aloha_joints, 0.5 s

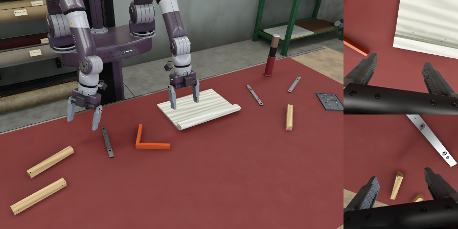R joints -3 14 57 77 -35 33 77, 452 -241 861, 8 -31 -95, 72 68 -16, 94. L joints -6 26 44 66 -3 32 8, 554 146 891, 22 0 -98, -1 100 0, 94. Torso joints 689. Base. Camera 1404 -386 1543, -71 40 -58, 48 88 1
[-0.098, 0.451, 0.765, 1.144, -0.044, 0.561, 0.145, 1.00, -0.044, 0.248, 0.992, 1.344, -0.610, 0.575, 1.352, 1.00, 0.689, 0.000, 0.000, 0.000]

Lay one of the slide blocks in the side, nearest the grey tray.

[-0.098, 0.450, 0.766, 1.145, -0.044, 0.561, 0.146, 1.00, 0.101, 0.469, 1.042, 0.982, -0.874, 0.639, 1.821, 1.00, 0.689, 0.000, 0.000, 0.000]
